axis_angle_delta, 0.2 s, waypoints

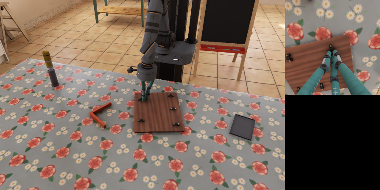R 488 -3 28, 2 -7 -100, -68 -74 4, 10. Base. Camera 1398 278 766, -76 -24 -60, -30 95 -1

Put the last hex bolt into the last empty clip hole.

position: 0.0 0.0 0.0; gripper: 1.8
base: 0.0 0.0 0.0
